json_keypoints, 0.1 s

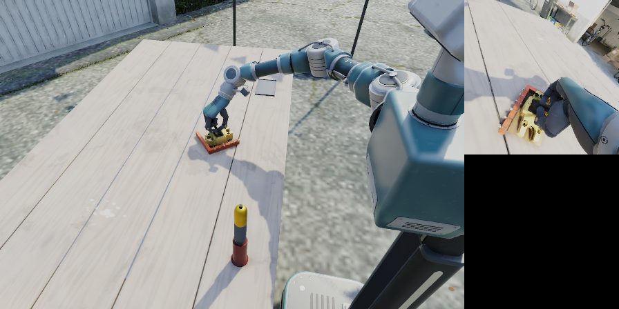R 548 -398 810, -10 17 -98, 75 66 3, 0, tips 18 35 107, 19 55 108, 7 44 68, -10 41 61, -21 40 55. Base. Camera 304 472 1538, 15 -71 -69, -98 -20 -1
{"arm": {"points": [560.2, -418.2, 927.6, 540.6, -404.9, 809.5, 555.7, -391.8, 810.2], "thumb": [18.1, 34.5, 106.6], "index": [18.8, 54.7, 108.3], "middle": [6.7, 43.9, 68.0], "ring": [-9.5, 40.8, 61.0], "little": [-21.3, 40.1, 54.9]}, "base": [0.0, 0.0, 0.000]}

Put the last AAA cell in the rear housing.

{"arm": {"points": [560.8, -418.5, 922.8, 541.2, -405.2, 804.7, 556.2, -392.0, 805.4], "thumb": [18.4, 37.4, 104.7], "index": [19.6, 51.7, 106.5], "middle": [6.7, 44.1, 68.8], "ring": [-9.6, 41.0, 61.0], "little": [-20.6, 40.3, 55.3]}, "base": [-0.2, -0.1, 0.000]}
